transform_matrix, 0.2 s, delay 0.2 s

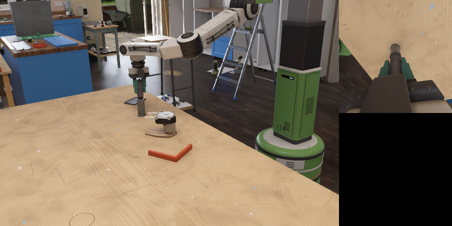R 785 -246 137, 1 0 -100, 99 -16 0, 32. Base. Camera 1453 1291 645, -45 -82 -36, -87 49 -4
matrix: 0.161 0.987 0.005 0.785 0.987 -0.161 0.003 -0.246 0.004 0.005 -1.000 0.137; gripper: 0.032
base: 0.000 0.000 0.000

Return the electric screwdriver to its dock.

matrix: 0.161 0.987 0.003 0.785 0.987 -0.161 0.003 -0.246 0.004 0.002 -1.000 0.138; gripper: 0.055
